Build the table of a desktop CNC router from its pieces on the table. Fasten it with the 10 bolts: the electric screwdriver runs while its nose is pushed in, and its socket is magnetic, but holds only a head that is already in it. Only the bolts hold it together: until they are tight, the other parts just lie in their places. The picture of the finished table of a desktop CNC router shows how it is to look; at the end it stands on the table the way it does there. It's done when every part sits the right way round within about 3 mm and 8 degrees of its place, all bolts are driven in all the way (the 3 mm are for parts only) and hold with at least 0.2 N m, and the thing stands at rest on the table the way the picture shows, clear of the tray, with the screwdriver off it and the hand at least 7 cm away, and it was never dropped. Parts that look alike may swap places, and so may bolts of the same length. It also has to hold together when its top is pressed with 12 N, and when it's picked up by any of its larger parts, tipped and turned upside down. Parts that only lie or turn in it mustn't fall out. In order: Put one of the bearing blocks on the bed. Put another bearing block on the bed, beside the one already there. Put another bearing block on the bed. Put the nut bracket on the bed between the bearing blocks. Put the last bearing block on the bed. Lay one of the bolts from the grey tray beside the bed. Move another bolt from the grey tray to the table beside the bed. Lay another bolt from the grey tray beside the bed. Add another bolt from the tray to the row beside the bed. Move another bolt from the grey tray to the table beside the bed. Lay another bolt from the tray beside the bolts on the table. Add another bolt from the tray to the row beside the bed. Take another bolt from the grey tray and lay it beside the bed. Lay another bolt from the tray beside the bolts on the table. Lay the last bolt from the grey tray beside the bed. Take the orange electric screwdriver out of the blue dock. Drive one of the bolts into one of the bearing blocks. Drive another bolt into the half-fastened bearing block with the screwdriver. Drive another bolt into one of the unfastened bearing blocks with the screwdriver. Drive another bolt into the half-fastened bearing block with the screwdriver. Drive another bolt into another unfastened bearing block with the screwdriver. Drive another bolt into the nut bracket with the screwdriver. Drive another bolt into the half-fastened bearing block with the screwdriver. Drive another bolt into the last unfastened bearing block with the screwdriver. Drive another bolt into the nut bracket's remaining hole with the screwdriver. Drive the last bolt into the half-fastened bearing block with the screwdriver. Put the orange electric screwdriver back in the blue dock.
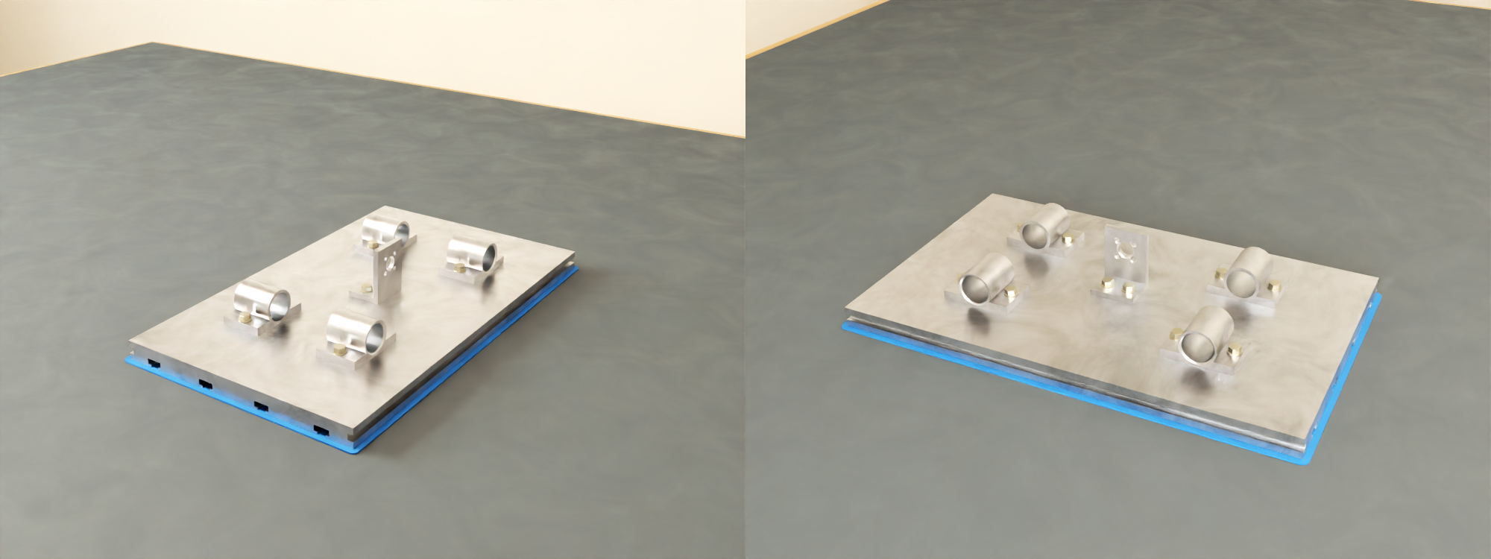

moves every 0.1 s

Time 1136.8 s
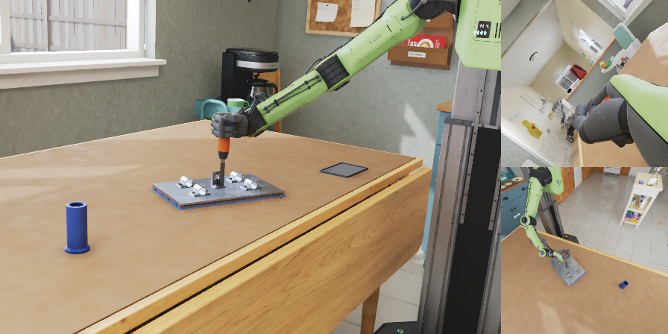C514 R494571613526501404404491474000t535565602i520540565m506538566r490535560e563541689

hold
hold
hold
hold
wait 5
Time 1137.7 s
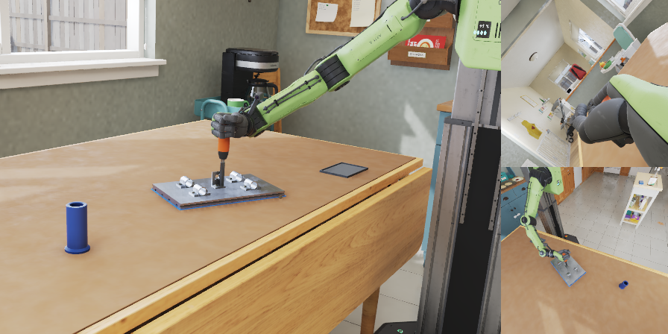C514 R494571612526501404404491474000t535565602i520540565m506538566r490535560e563541689

hold
Ri501508492
hold
hold
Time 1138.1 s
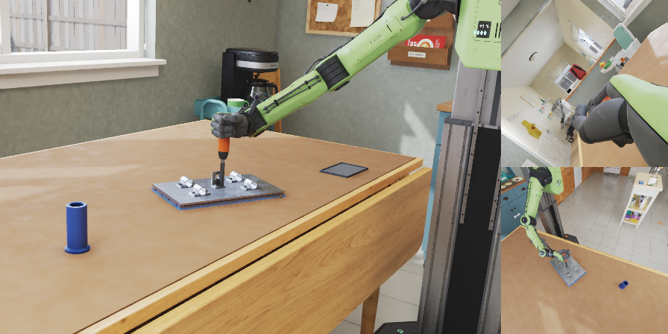C514 R494571612526501404404491474000t535565602i520540566m506538566r490535560e563541689

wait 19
Rr500508494
hold
hold
hold
hold
Rm499508494
hold
Rr499507494
hold
hold
hold
Rm500507493
hold
Rr499507494
hold
hold
hold
hold
hold
hold
hold
hold
hold
hold
hold
hold
hold
Rm500507493r499507493
hold
R500504501
R499502501
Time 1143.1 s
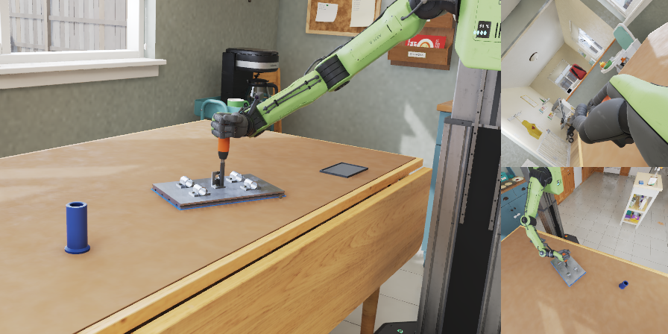C514 R494571612526501404404491474000t535565602i520540565m505538566r490535560e563541689

R499501502499500499500
R499499503499499499500
R499497503
R500495502499498499500r499508494
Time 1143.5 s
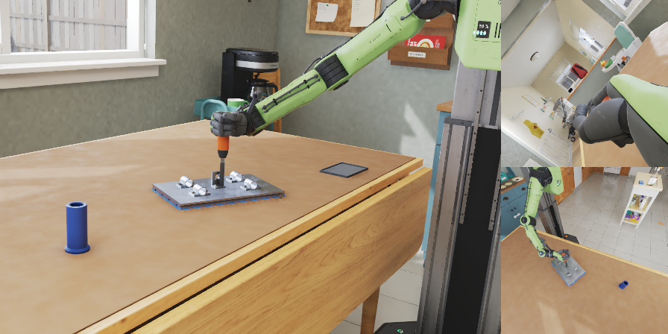C514 R494570613527500404404491473000t535565602i520540565m505538566r490535560e563540689

R501491501500497499500
R502487500501497500500
R503487499501497500500
R503487498501496500500
